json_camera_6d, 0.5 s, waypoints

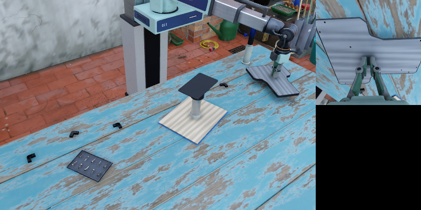R 599 -159 1425, 0 76 65, 18 63 -75, 7. Base. Camera 878, 0 -76 -65
{"arm": {"position": [0.599, -0.159, 1.425], "rotation": [0.984, -0.118, 0.135, 0.179, 0.635, -0.752], "gripper": 0.007}, "base": [0.000, 0.000, 0.000]}

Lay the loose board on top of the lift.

{"arm": {"position": [0.531, -0.172, 1.364], "rotation": [0.903, 0.254, -0.346, -0.428, 0.580, -0.693], "gripper": 0.000}, "base": [0.000, 0.000, 0.000]}
